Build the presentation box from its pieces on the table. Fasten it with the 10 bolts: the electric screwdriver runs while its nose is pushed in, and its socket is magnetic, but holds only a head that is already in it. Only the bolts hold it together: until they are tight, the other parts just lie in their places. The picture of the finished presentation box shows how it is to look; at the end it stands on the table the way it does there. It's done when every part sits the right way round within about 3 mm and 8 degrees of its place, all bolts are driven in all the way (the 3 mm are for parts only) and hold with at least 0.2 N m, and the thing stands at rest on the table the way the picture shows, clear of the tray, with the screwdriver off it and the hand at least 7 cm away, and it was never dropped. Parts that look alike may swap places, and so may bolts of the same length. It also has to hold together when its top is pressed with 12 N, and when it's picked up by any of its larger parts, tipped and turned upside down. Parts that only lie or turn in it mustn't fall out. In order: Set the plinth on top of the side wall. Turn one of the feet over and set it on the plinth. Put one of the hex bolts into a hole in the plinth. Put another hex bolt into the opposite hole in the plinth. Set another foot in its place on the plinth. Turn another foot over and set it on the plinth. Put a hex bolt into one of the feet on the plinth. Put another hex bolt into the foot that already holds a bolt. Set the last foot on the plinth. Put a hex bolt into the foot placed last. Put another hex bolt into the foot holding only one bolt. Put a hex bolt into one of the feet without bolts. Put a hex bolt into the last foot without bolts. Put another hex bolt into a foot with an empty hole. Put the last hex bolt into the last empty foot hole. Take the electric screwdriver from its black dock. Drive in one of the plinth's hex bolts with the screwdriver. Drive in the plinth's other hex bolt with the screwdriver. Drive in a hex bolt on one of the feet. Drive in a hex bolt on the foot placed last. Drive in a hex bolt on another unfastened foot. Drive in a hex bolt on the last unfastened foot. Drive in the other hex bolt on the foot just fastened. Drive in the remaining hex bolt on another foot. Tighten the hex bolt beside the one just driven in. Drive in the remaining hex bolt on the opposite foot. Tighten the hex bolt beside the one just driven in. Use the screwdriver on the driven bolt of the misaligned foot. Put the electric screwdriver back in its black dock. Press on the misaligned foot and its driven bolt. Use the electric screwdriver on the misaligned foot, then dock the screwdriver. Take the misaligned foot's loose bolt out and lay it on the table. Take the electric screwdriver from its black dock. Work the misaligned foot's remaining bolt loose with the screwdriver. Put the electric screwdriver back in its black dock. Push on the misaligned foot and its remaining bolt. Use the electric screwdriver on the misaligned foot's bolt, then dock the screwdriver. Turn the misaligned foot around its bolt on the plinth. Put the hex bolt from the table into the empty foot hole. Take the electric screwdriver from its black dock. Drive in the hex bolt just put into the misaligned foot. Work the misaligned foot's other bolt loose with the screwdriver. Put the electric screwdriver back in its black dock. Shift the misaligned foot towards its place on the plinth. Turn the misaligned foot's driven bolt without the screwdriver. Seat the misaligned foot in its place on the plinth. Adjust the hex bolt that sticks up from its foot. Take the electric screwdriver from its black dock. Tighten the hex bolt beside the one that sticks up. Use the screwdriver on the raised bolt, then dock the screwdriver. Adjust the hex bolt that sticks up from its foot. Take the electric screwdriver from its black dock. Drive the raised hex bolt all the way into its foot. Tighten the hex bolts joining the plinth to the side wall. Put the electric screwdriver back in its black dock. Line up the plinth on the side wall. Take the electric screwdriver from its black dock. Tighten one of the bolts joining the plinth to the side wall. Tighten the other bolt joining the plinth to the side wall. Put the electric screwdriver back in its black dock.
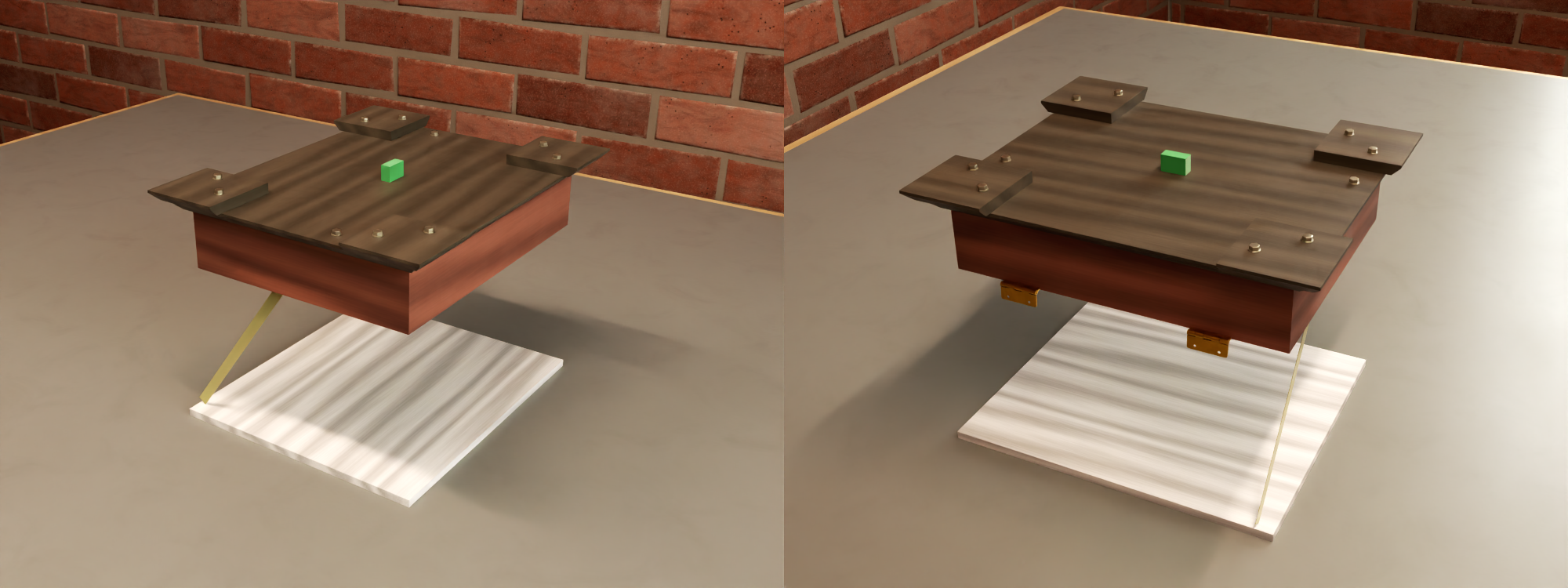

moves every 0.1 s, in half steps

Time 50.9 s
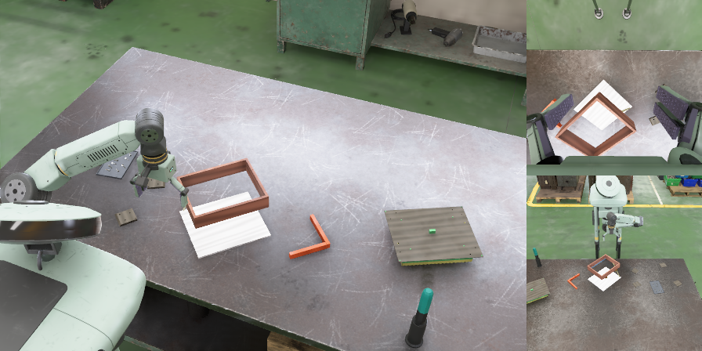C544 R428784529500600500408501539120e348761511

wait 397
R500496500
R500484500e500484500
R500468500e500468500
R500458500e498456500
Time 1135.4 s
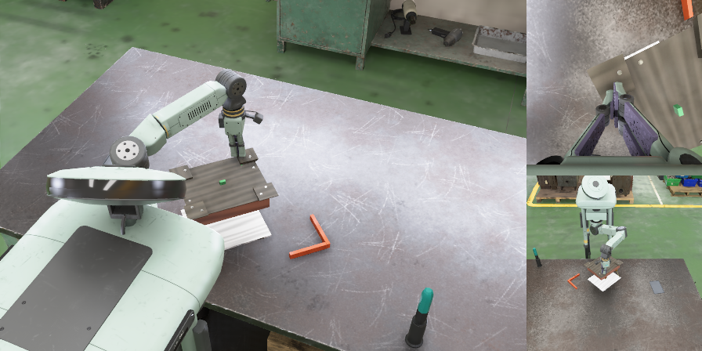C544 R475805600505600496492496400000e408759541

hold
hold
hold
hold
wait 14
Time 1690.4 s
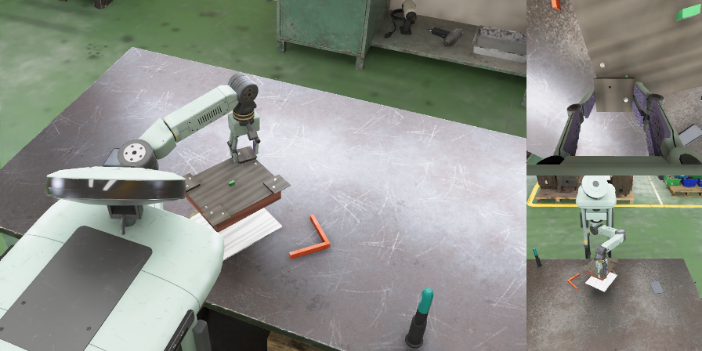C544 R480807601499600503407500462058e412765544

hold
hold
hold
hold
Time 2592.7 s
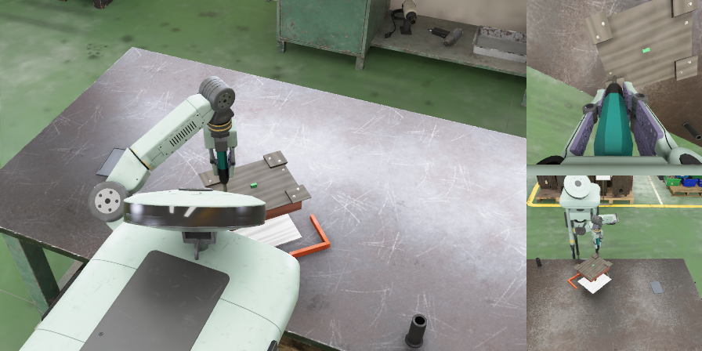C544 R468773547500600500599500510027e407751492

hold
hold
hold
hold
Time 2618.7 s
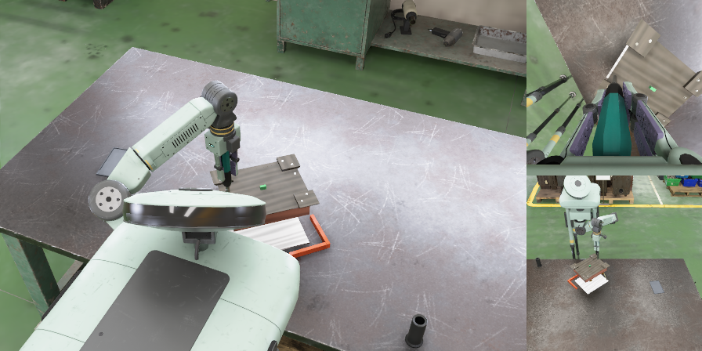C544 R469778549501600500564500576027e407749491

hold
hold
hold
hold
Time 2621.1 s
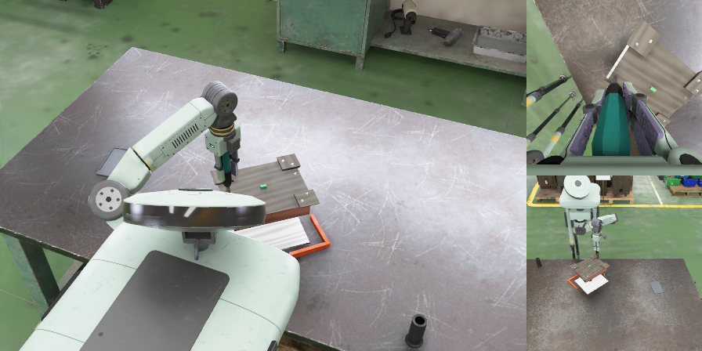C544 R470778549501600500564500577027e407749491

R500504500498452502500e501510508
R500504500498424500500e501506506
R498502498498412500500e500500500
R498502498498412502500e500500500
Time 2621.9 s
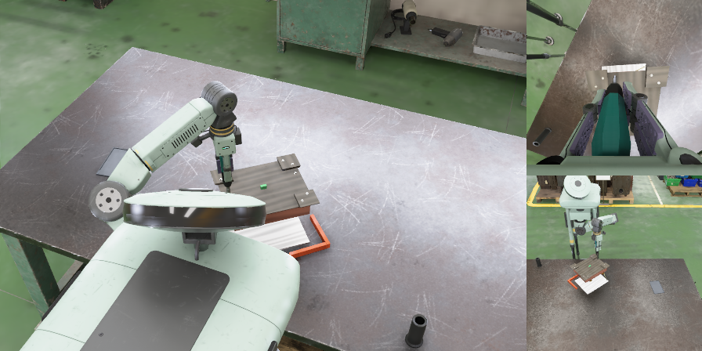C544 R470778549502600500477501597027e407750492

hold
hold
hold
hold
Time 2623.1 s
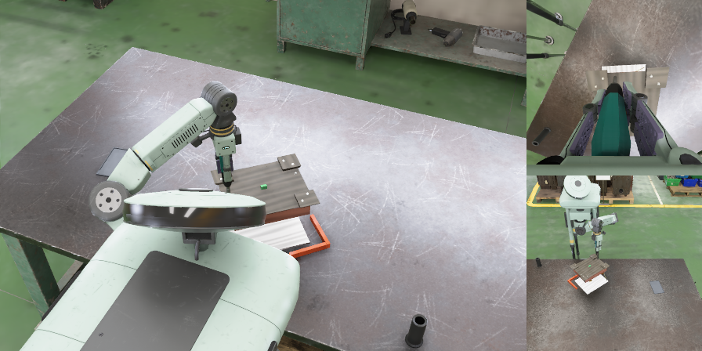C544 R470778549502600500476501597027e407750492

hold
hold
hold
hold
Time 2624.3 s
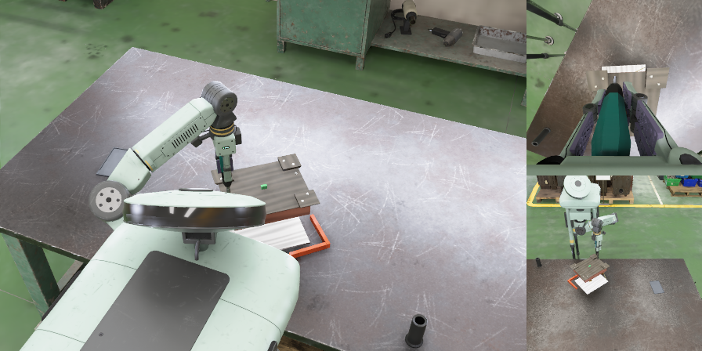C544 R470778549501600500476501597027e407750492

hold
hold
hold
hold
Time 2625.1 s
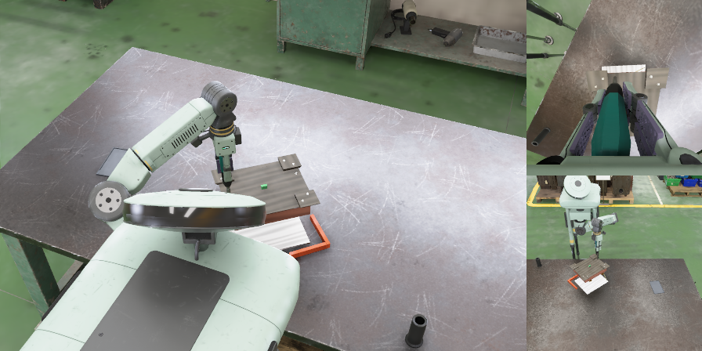C544 R469778549502600500476500597027e407750491

hold
hold
hold
hold
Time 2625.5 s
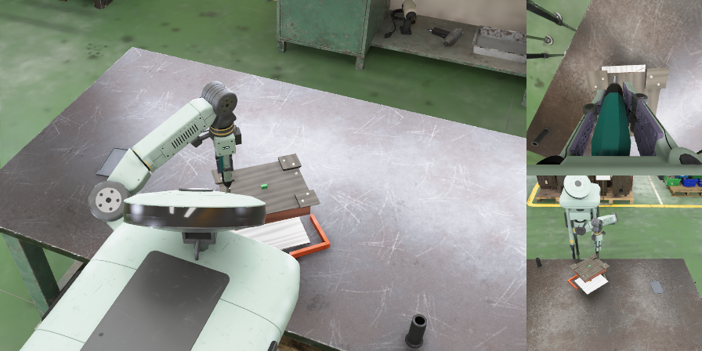C544 R469778549502600500476500597027e407750491

hold
hold
hold
hold
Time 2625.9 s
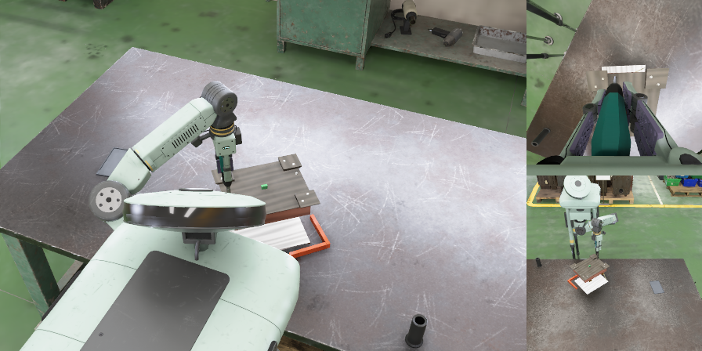C544 R470778549501600500476500597027e407750492

hold
hold
hold
hold
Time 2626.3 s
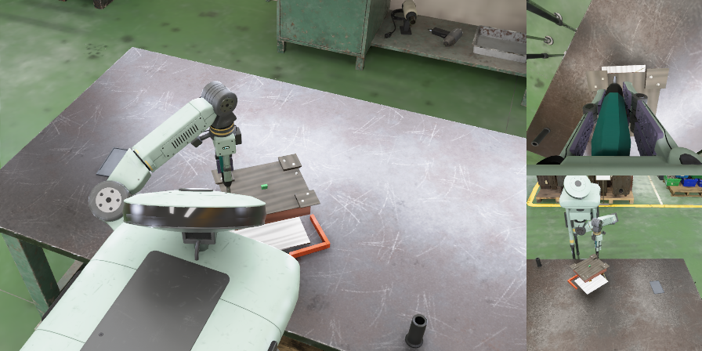C544 R469778549501600500476500597027e407750492

hold
hold
hold
hold
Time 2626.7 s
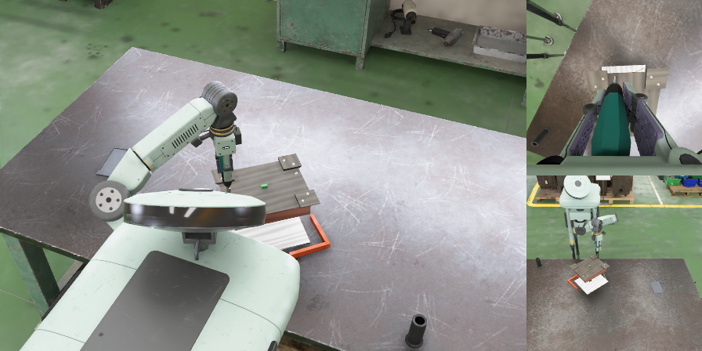C544 R469778549501600500476500597027e407750492

hold
hold
hold
hold
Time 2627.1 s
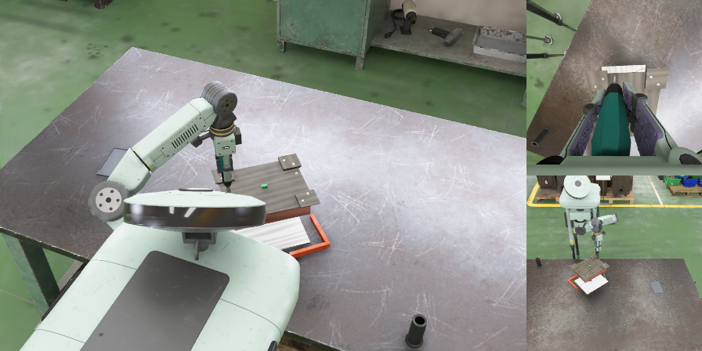C544 R469778549501600500476500597027e407750491

hold
hold
hold
hold
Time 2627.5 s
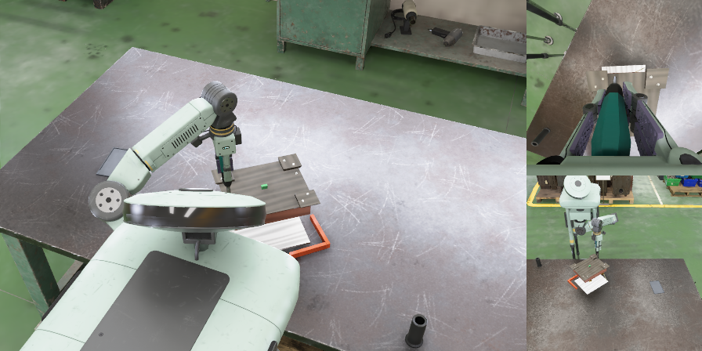C544 R469778549501600500476500597027e407750492

hold
hold
hold
hold
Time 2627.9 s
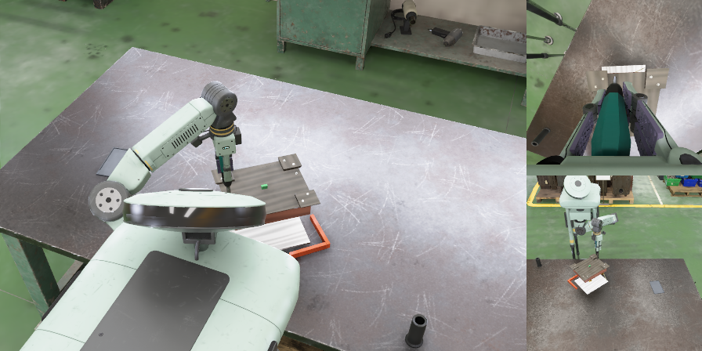C544 R469778549502600500476500597027e407750491

hold
hold
hold
hold
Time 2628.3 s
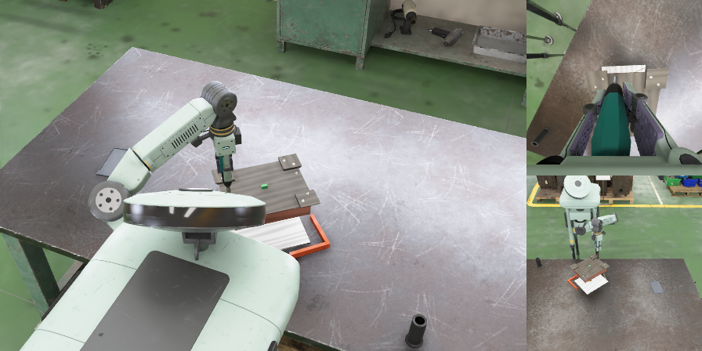C544 R469778549502600500476500597027e407750491

hold
hold
hold
hold
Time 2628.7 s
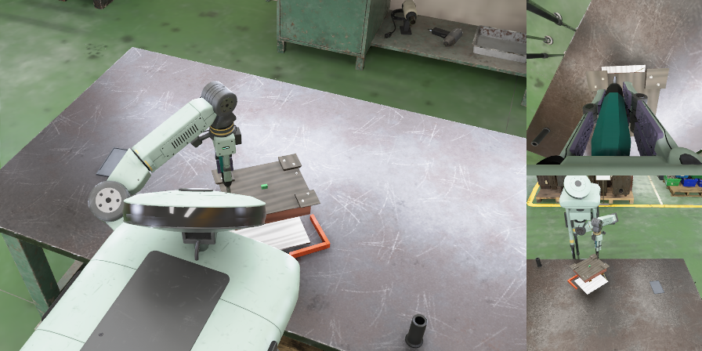C544 R469778549502600500476500597027e407750491

hold
hold
hold
hold
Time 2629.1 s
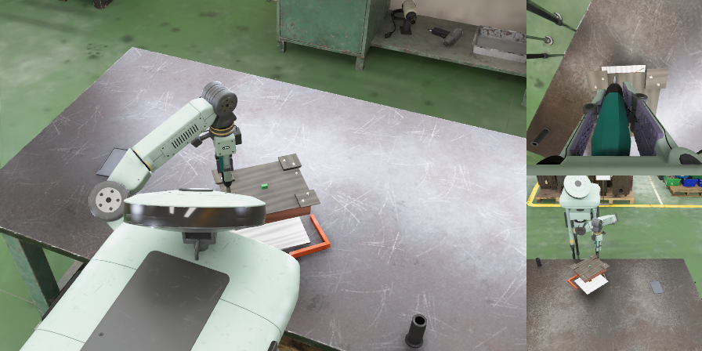C544 R470778549501600500476500597027e407750491

hold
hold
hold
hold
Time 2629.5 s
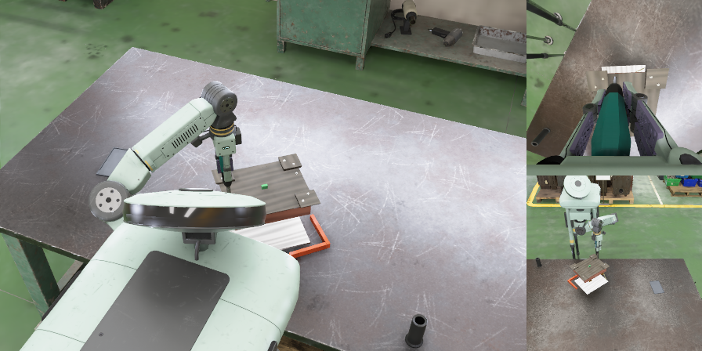C544 R469778549502600500476500597027e407750491

hold
R500504500
hold
R502504502
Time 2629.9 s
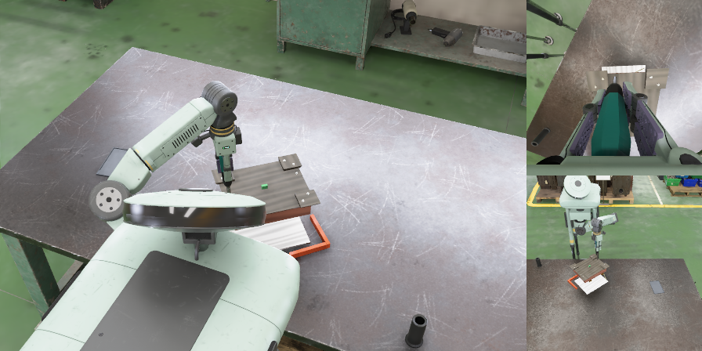C544 R470778549501600500476500597027e407750492

R504504501
R505504503
R503506504
R502508502
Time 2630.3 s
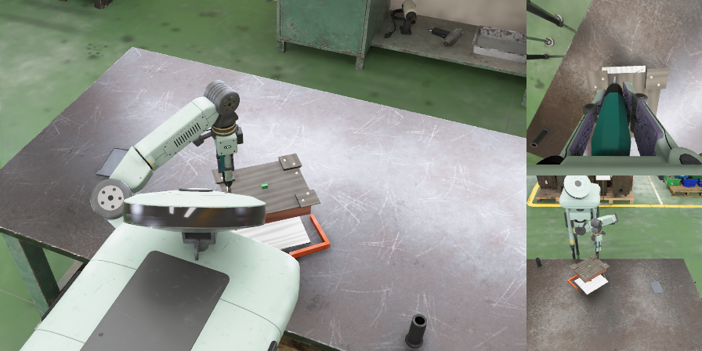C544 R470779550500600499476501597027e408750493

hold
hold
hold
hold
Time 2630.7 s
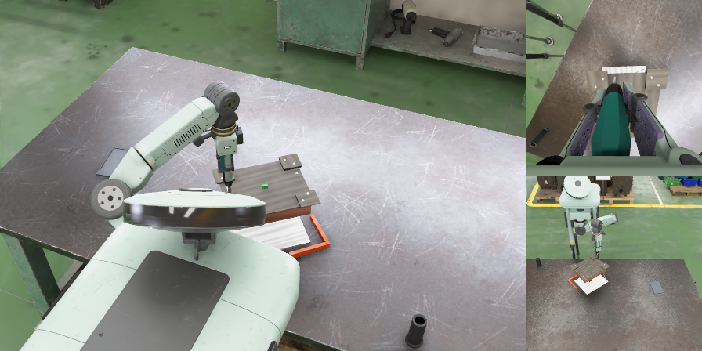C544 R470779550500600499476501597027e408750492

hold
hold
R500506500
hold
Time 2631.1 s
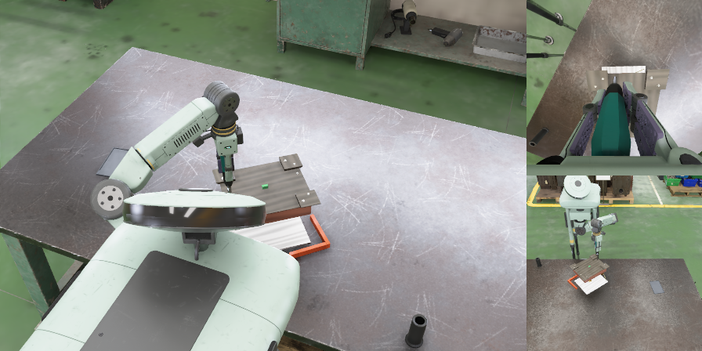C544 R470779550501600500475500597027e408750492

R500504500
R500500500
R500496500
R500488498e501506508
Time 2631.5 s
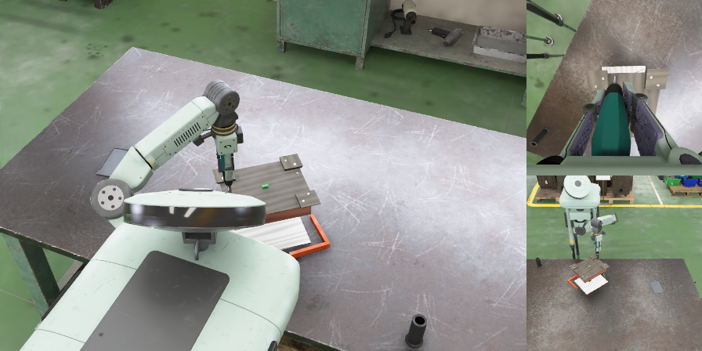C544 R470778550500600500476501597027e408749492

R500482500
R500476500e508500511
R502480500
hold
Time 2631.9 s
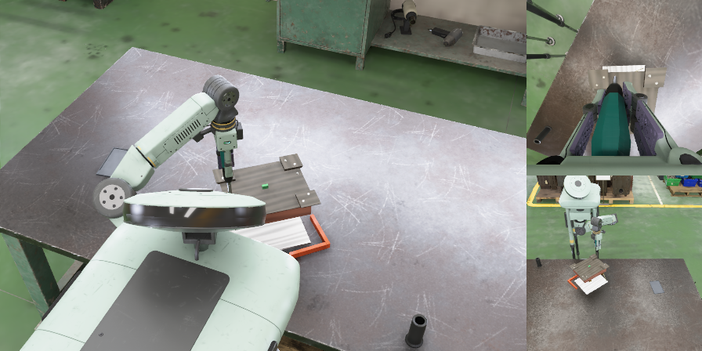C544 R470775550501600499476501597027e409750494

hold
hold
hold
hold
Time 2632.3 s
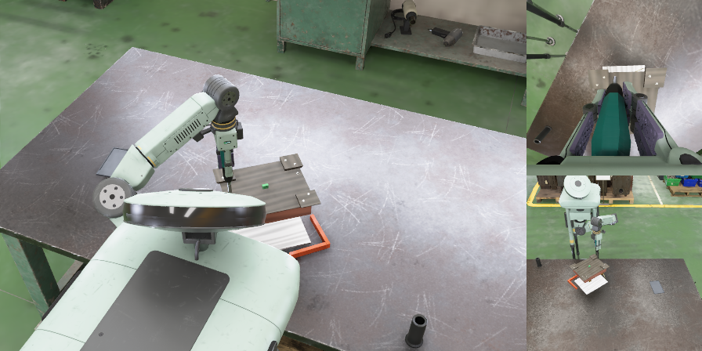C544 R470775550501600499476501597027e409750494

hold
hold
hold
hold
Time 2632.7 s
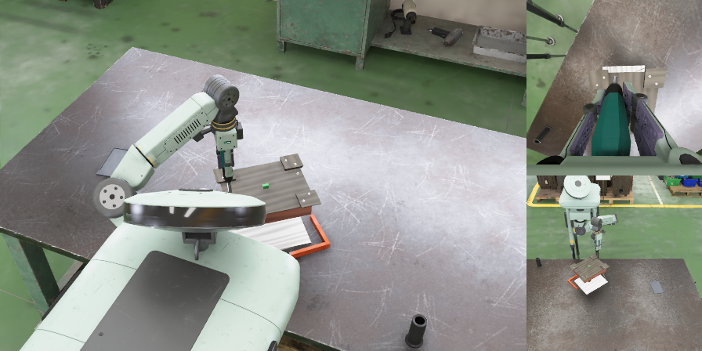C544 R470775550501600499476501597027e409750494

hold
hold
hold
hold
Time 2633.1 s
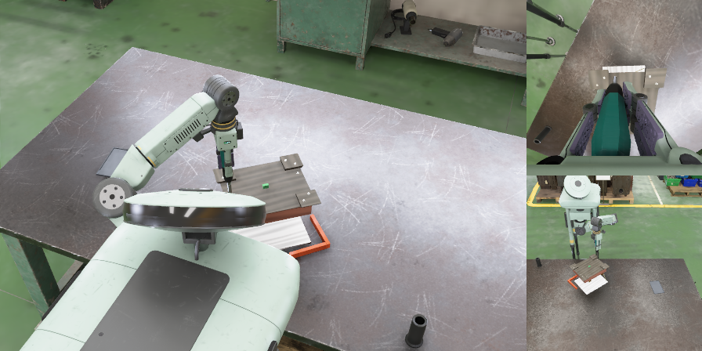C544 R470775550501600499476501597027e409750494

hold
hold
hold
hold
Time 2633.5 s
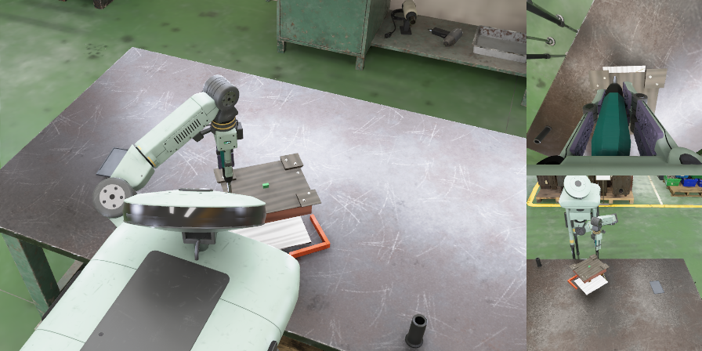C544 R470775550501600499476501597027e409750494

hold
hold
hold
hold
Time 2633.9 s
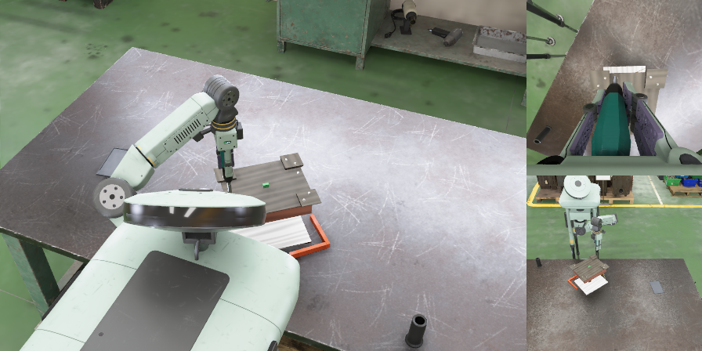C544 R470775550501600499476501597027e409750494

hold
hold
hold
hold
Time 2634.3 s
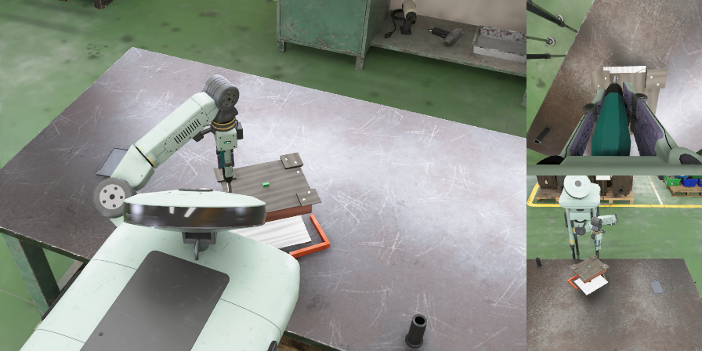C544 R470775550501600499476501597027e409750494

hold
hold
hold
hold
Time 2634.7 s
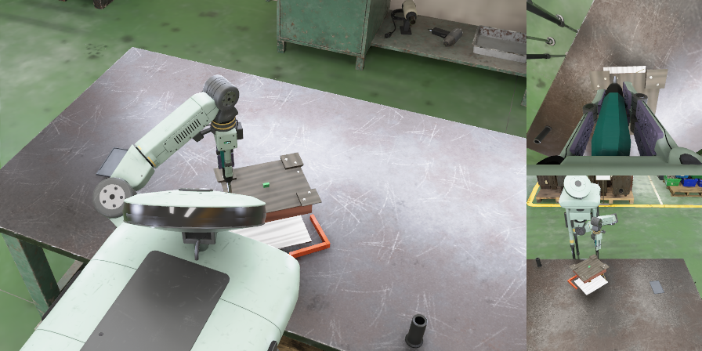C544 R470775550501600499476501597027e409750494

hold
hold
hold
hold
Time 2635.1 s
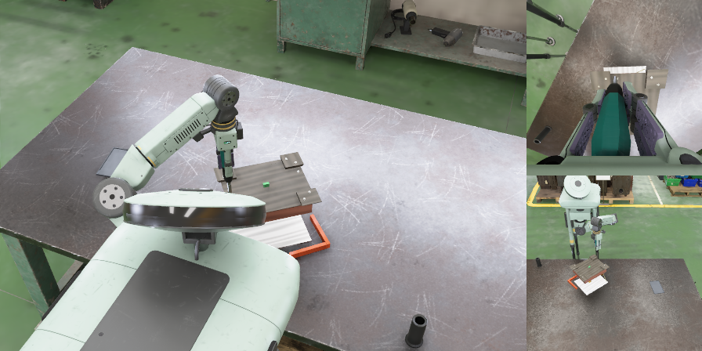C544 R470775550501600499476501597027e409750494

hold
hold
hold
hold
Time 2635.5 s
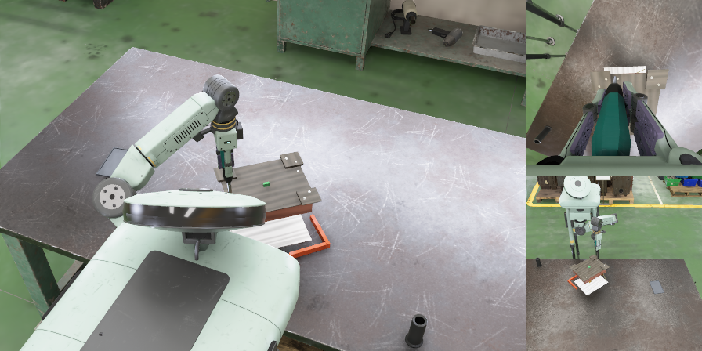C544 R470775550501600499476501597027e409750494

hold
hold
hold
hold
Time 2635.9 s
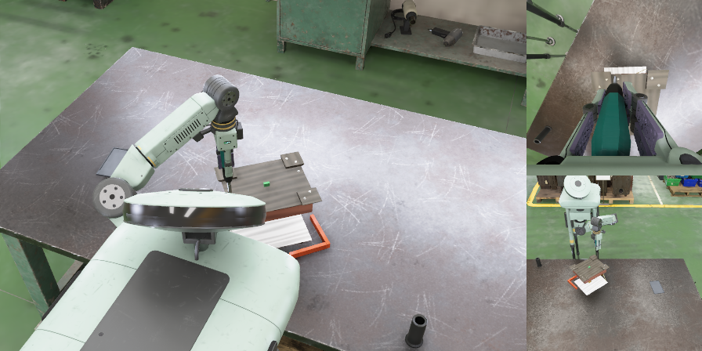C544 R470775550501600499476501597027e409750494

hold
hold
hold
hold
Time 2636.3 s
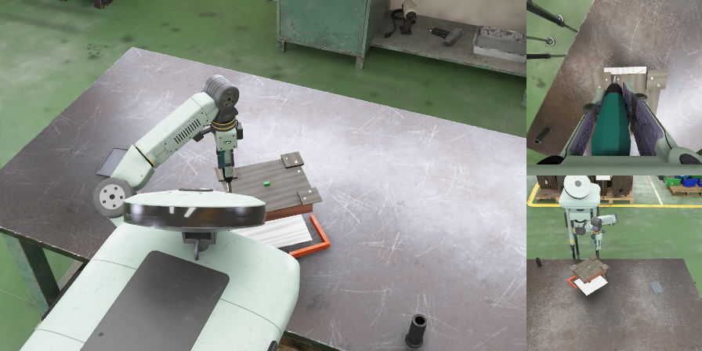C544 R470775550501600499476501597027e409750494

hold
hold
hold
hold
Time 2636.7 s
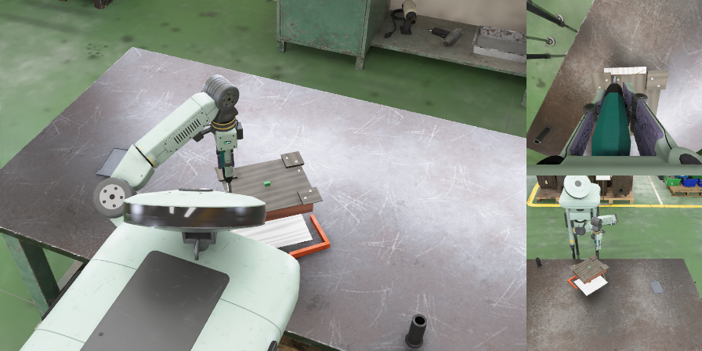C544 R470775550501600499476501597027e409750494

hold
hold
hold
hold
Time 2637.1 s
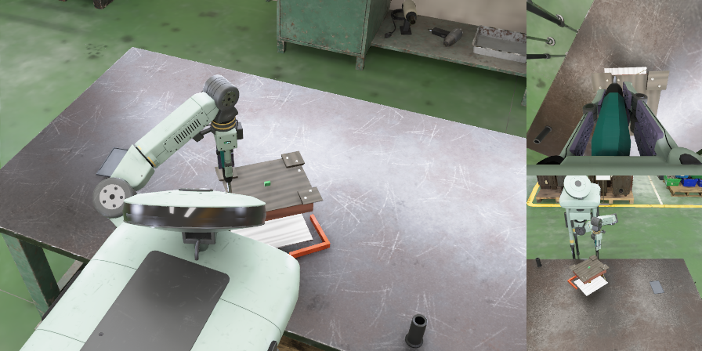C544 R470775550501600499476501597027e409750494

hold
hold
hold
hold
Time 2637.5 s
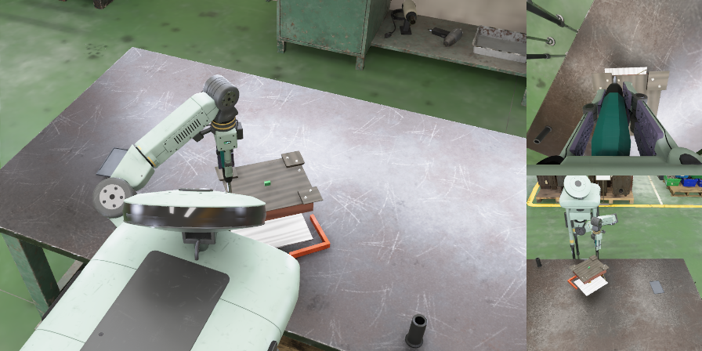C544 R470775550501600499476501597027e409750494

hold
hold
hold
hold
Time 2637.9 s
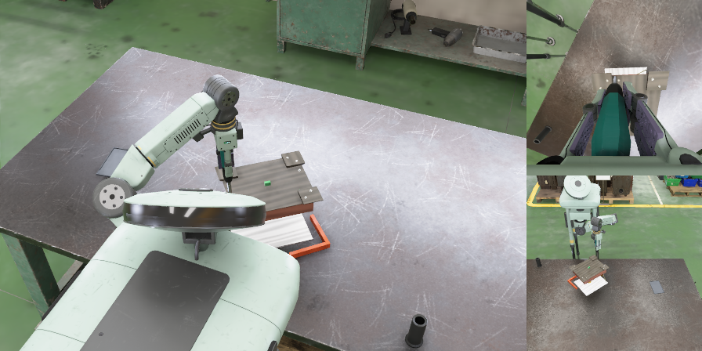C544 R470775550501600499476501597027e409750494

hold
hold
hold
hold
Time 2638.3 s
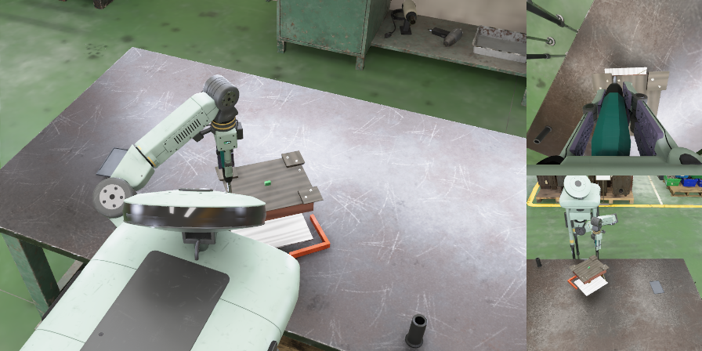C544 R470775550501600499476501597027e409750494

hold
hold
hold
hold
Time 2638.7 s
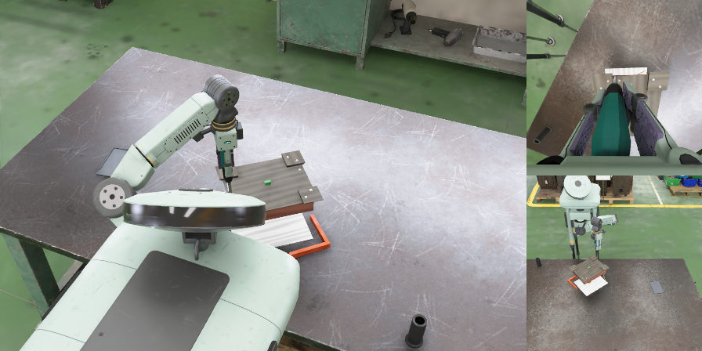C544 R470775550501600499476501597027e409750494

hold
hold
hold
hold
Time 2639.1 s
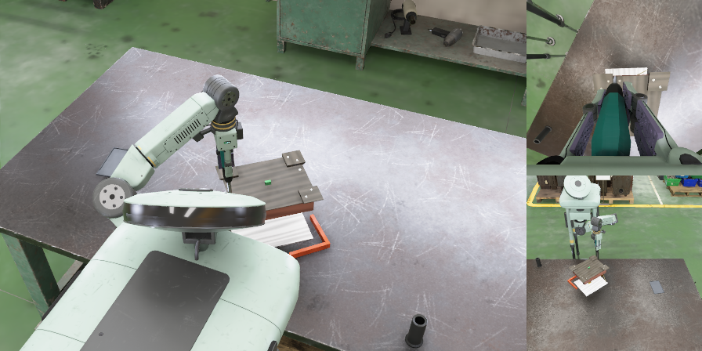C544 R470775550501600499476501597027e409750494

hold
hold
hold
hold
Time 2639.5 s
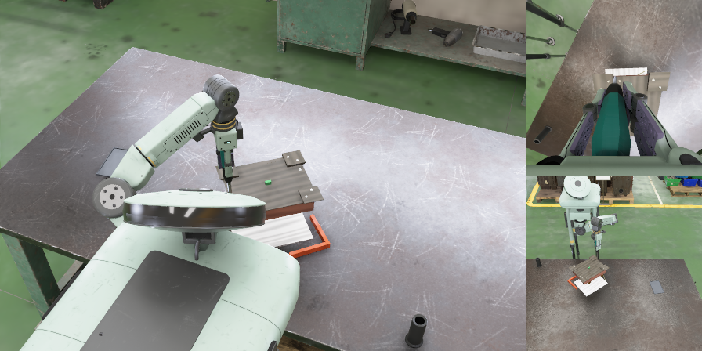C544 R470775550501600499476501597027e409750494

hold
hold
hold
hold
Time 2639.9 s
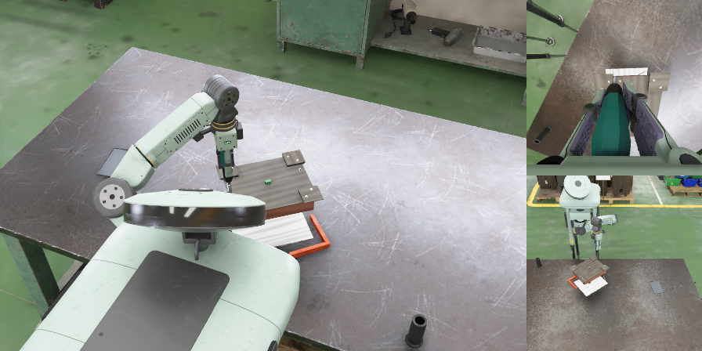C544 R470775550501600499476501597027e409750494

hold
hold
hold
hold
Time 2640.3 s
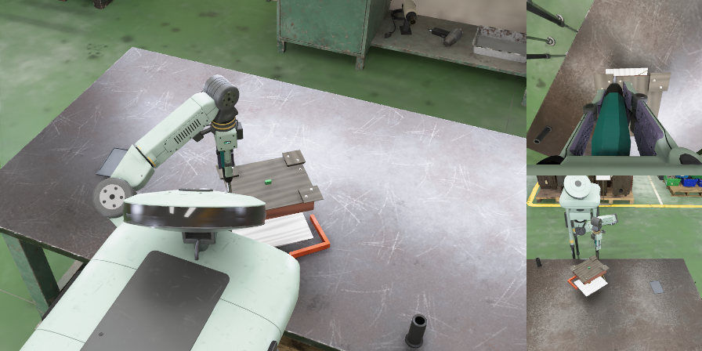C544 R470775550501600499476501597027e409750494

hold
hold
hold
hold
